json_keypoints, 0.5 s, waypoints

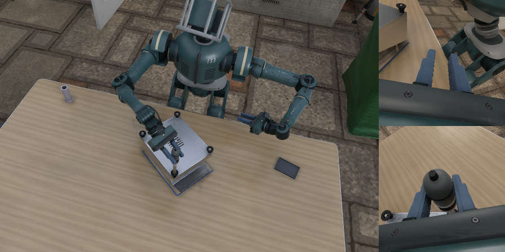R 650 31 315, 43 74 -53, 87 -50 0, 32. L 293 264 215, -37 -89 -27, -92 40 -4, 22. Base. Camera 1210 154 1332, -58 -9 -81, -23 97 6
{"right": {"points": [598.8, -57.8, 378.3, 627.2, 43.6, 315.2, 672.5, 17.4, 315.2]}, "left": {"points": [337.7, 371.0, 247.3, 273.9, 272.7, 214.0, 312.1, 256.2, 215.7]}, "base": [0.0, 0.0, 0.000]}

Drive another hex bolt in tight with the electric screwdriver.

{"right": {"points": [600.2, -57.0, 370.1, 642.2, 36.4, 306.8, 659.9, 26.3, 306.8]}, "left": {"points": [338.3, 371.2, 246.7, 274.5, 272.8, 213.6, 312.7, 256.3, 215.3]}}
